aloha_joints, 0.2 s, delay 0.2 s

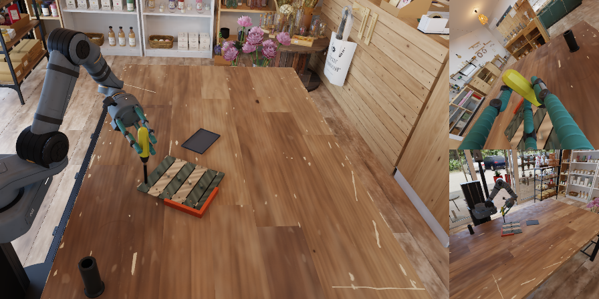R joints -34 -29 30 121 -91 114 -63, 473 122 177, 48 -84 -24, -87 -50 3, 45. Torso joints 585. Base. Camera 590 -722 802, 11 79 -60, 99 -9 6
[-0.600, -0.506, 0.520, 2.113, -1.594, 1.989, -1.103, 0.35, 0.585, 0.000, 0.000, 0.000]

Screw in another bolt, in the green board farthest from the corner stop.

[-0.602, -0.528, 0.504, 2.145, -1.569, 1.977, -1.048, 0.23, 0.585, 0.000, 0.000, 0.000]
